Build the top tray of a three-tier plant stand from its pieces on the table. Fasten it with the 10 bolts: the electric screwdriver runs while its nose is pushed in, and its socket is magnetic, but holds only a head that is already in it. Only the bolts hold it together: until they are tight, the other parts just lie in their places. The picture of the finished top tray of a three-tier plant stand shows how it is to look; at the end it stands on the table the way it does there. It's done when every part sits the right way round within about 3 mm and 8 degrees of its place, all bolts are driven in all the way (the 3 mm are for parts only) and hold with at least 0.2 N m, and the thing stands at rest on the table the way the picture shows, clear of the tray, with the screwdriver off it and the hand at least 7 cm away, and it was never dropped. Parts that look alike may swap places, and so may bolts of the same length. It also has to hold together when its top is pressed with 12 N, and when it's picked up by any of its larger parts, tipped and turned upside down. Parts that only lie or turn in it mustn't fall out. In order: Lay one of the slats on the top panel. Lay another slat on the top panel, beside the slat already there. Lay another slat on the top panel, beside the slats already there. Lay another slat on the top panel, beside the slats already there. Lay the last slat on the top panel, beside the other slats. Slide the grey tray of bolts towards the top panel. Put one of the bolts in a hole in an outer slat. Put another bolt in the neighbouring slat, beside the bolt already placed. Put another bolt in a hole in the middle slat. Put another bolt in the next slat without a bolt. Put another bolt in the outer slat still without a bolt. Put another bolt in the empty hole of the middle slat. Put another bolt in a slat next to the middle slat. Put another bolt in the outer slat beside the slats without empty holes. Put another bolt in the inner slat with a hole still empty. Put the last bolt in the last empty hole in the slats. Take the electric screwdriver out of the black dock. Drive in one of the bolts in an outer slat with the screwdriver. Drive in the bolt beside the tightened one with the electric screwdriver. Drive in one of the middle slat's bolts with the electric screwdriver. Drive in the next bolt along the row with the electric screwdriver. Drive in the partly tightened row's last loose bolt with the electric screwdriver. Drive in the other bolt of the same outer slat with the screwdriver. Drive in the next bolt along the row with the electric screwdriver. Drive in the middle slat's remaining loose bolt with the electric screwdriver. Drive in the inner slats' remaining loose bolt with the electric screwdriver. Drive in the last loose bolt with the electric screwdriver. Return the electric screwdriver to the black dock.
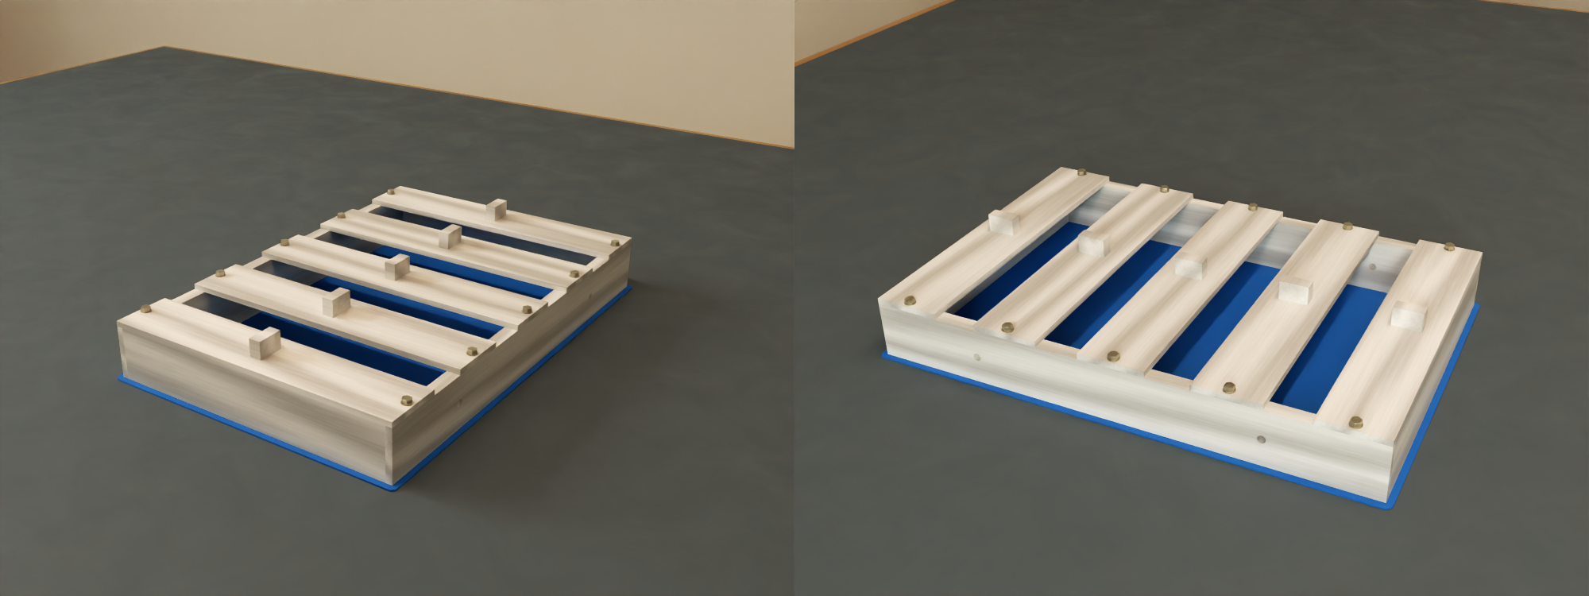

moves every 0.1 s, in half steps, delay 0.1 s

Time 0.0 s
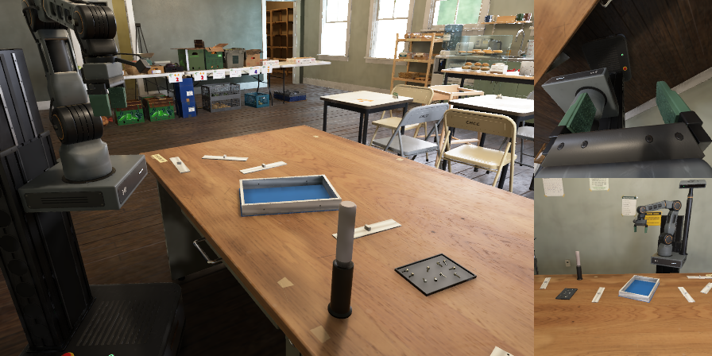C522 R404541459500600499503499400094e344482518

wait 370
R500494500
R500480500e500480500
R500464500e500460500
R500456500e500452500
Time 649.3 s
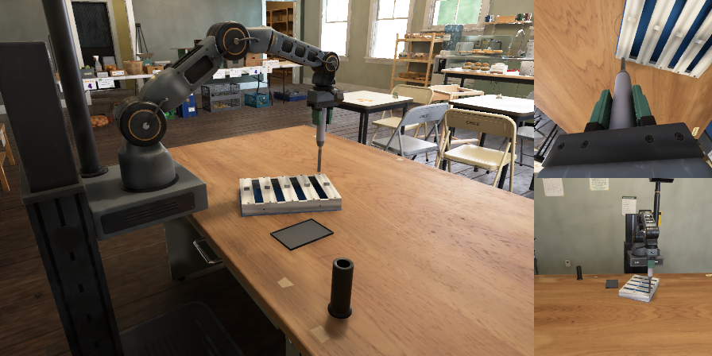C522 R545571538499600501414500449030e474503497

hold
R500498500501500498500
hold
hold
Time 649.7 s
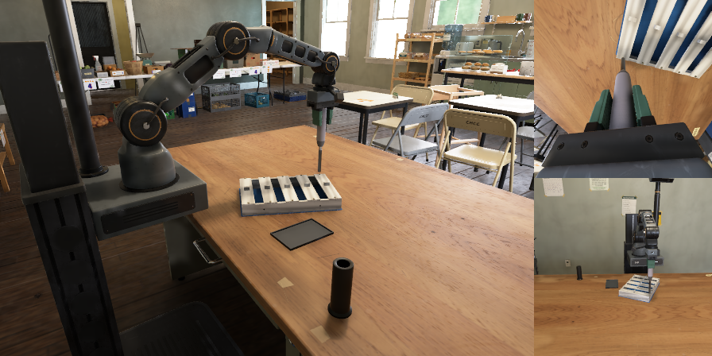C522 R545571538500600501414501449030e474502497

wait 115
R498488495
R496470486
R496454463500498500500
R495446435
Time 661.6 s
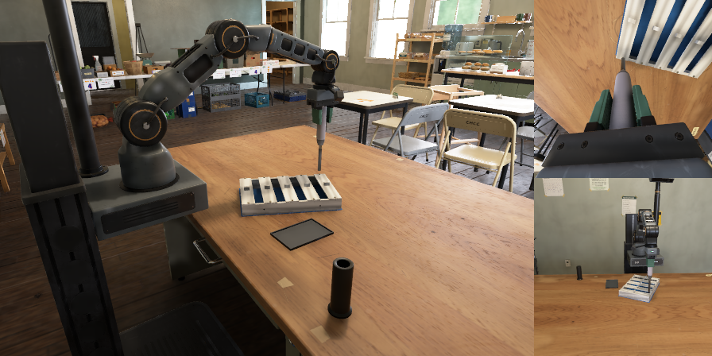C522 R545567536500600501414501449030e472499494

R494450414500498500500
R491460403500496500500
R491468398
R493472395499498502500
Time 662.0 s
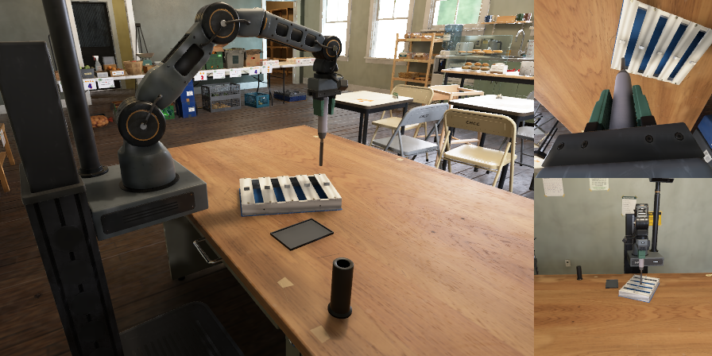C522 R544558520500600502415501447030e468491487

R495476396499496502500
R497478392
R495476391498496499500
R491476394
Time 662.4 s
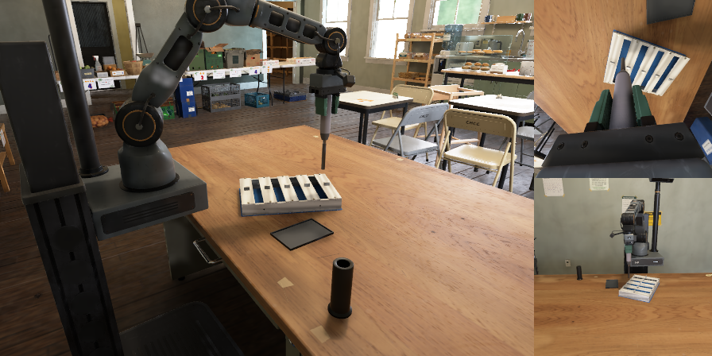C522 R542553497500600501417500445030e463485477

R489478393500496500500
R491480389500496500500
R492482388500496500500
R492486392499496502500
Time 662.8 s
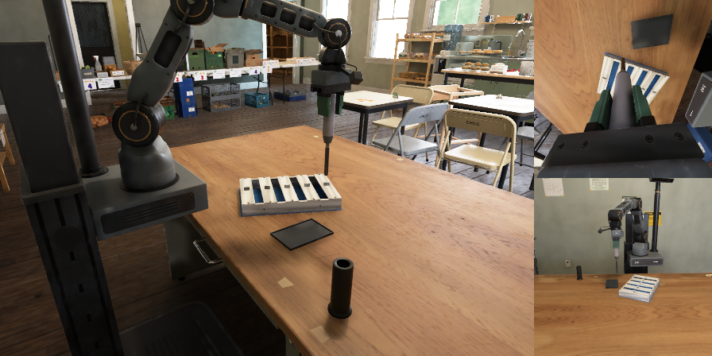C522 R540548470500600501418501442030e457480466

R492490392497496501500
R493494390498496499500
R491496389
R489496390500496500500
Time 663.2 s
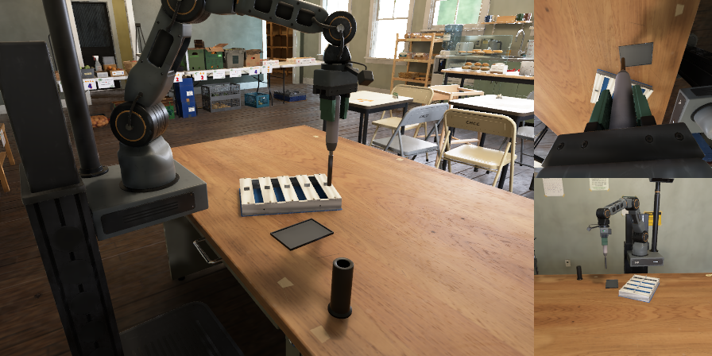C522 R538546446500600501420500440030e457480458

R490494391
R492494392500496500500
R493496390
R494500393498498499500
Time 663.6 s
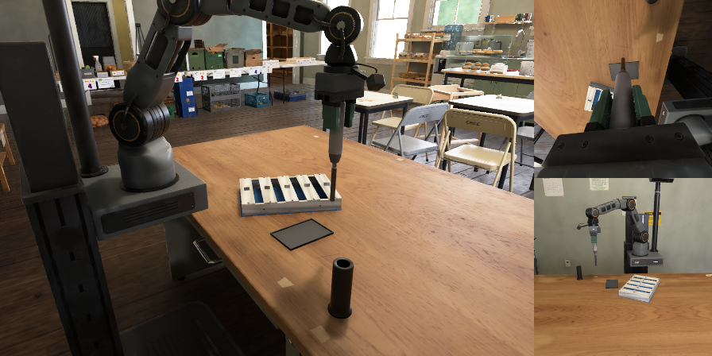C522 R537546425500600501422500438030e458482452

R494502393498496499500
R495502396
R494504398499498502500
R494508400
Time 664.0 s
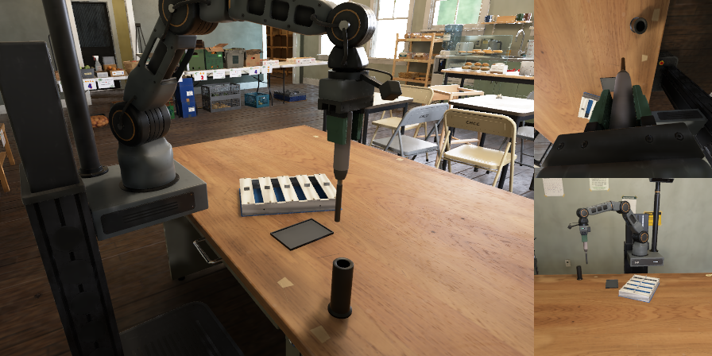C522 R535546399500600501423500436030e463489439

R495514415498498499500
R498520439
R499520465
R501518487
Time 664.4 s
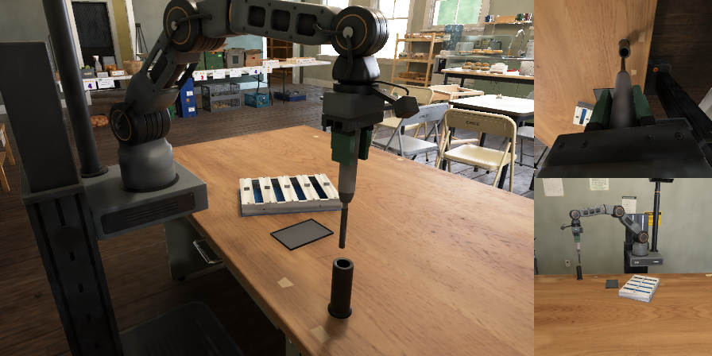C522 R534550383499600500424500435030e466496432

R500514496
hold
hold
hold
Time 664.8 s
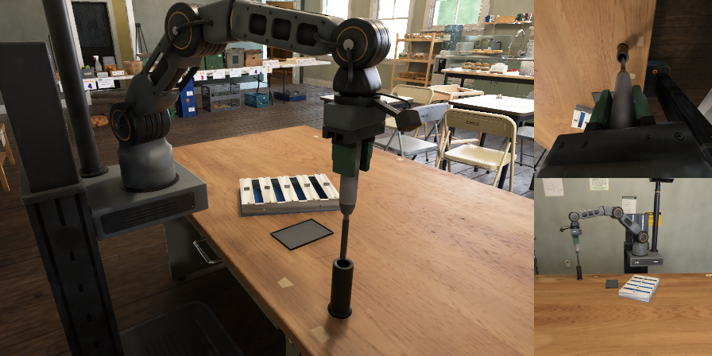C522 R534553382500600500424500435030e466496431

hold
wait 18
R500504500
R500516500
R500534500
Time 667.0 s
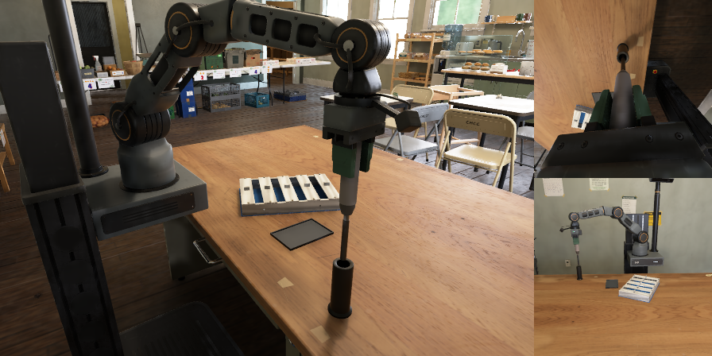C522 R534554382500600500424500435030e466497431

R500554500
R498570499
R499576502
R498572503
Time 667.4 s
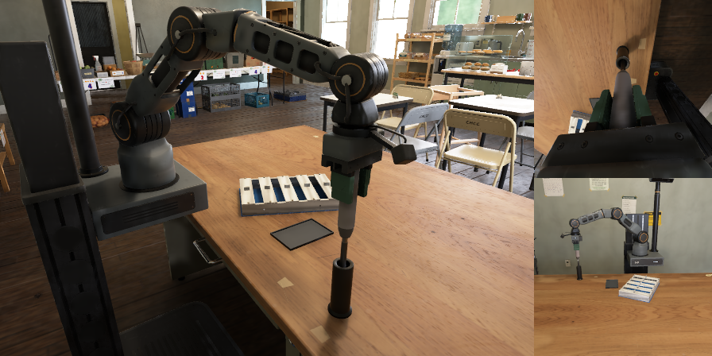C522 R534569381500600500424500435030e468499430

R500564504
R500550500
R501534498
R501520498
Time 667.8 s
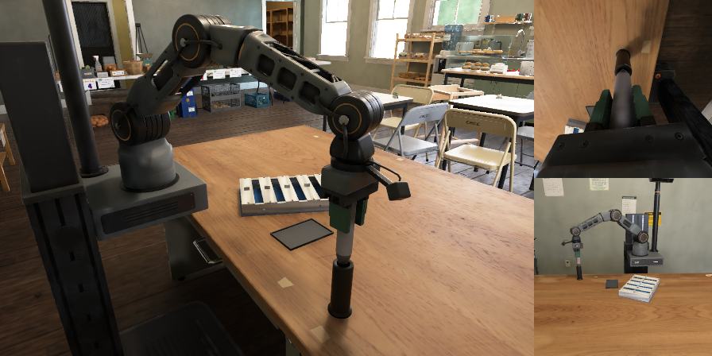C522 R534580382500600500424500435030e470502429

R501510498
R500506500
R500502500
hold
hold
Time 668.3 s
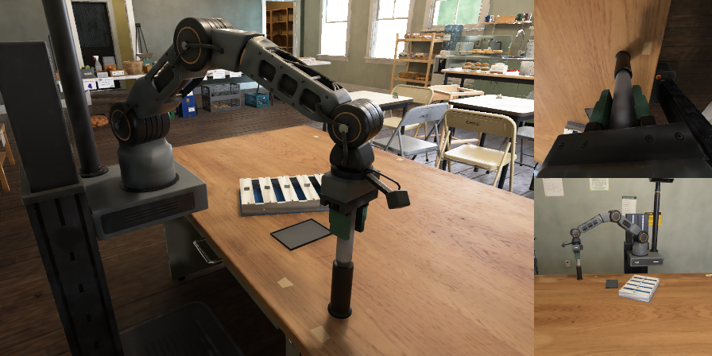C522 R534582381500600500424500435030e470503428

hold
hold
R500504500500498500520
hold
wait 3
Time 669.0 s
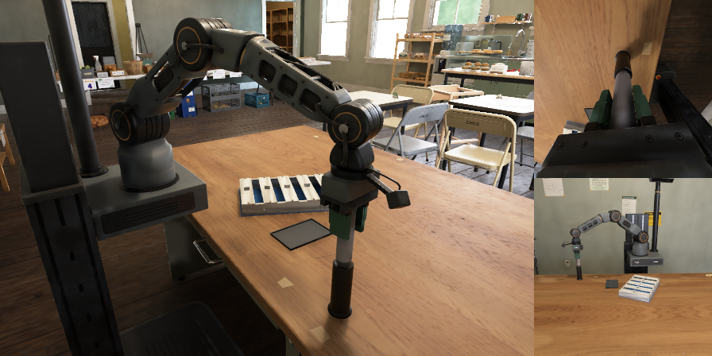C522 R534582381500600500425500434036e470503428

hold
R500498500
R500488500
R500472500
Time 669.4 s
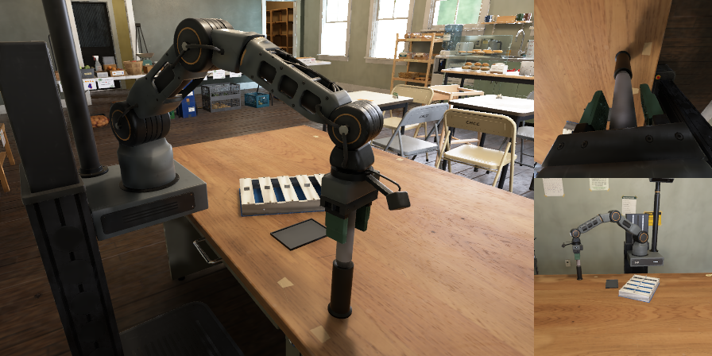C522 R534582381499600500425500434050e470503428

R498450499
R497430501
R496422502
R498424503
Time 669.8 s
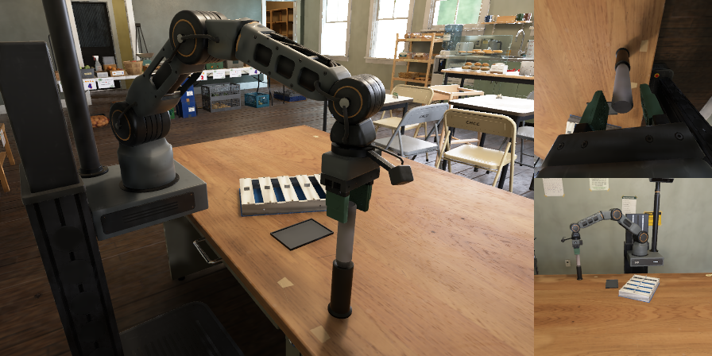C522 R534568382500600500425500434050e467499430

R502438501
R502458501
R500478500
hold
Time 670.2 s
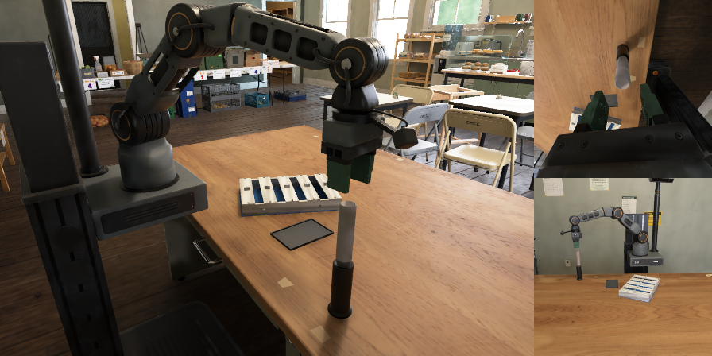C522 R534558382500600500425500434050e466497431

hold
hold
hold
hold
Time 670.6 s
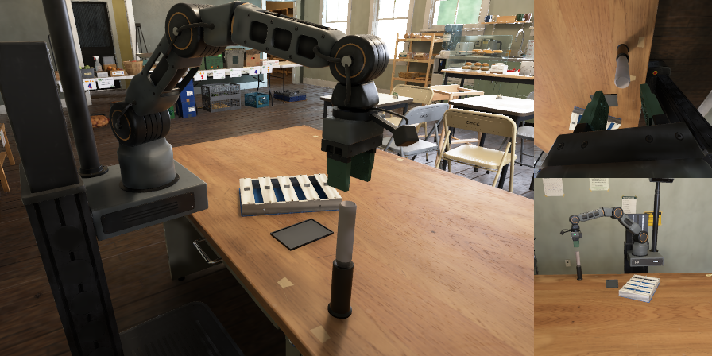C522 R534558382500600500425500434050e466497431

hold
hold
hold
hold
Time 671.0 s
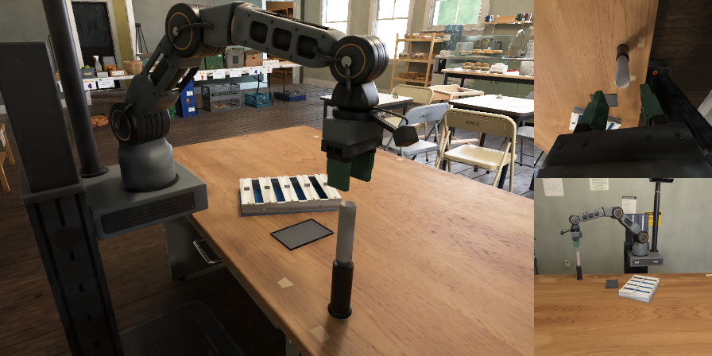C522 R534558382500600500425500434050e466497431

done
